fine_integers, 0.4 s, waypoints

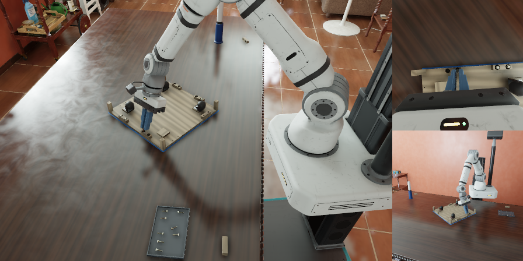R 582 -179 44, 26 27 -93, 68 -73 -2, 6. Base. Camera 486 645 776, -7 -73 -68, -99 10 0
58243,-17904,4363,-27325,-10718,-5216,606,0,0,0

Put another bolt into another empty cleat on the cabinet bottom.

58273,-17896,4093,-27333,-10710,-5225,360,0,0,2
